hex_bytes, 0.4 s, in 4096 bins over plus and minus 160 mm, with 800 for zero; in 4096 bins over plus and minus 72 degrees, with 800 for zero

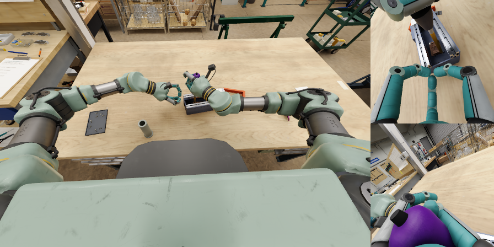R -3 397 486, -63 5 78, 37 90 24, 12, tips 0 3 135, -13 -8 57, 19 -13 85. L -29 511 444, 80 58 14, 22 -7 -97, 8, tips 0 12 133, 10 -6 133, -10 -6 132. Base. Camera 580, 0 87 49, 100 0 0

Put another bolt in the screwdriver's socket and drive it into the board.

800800800800800800FFF800800800800800800800800800800800800800800800F2E800800800800800800800800800800800800
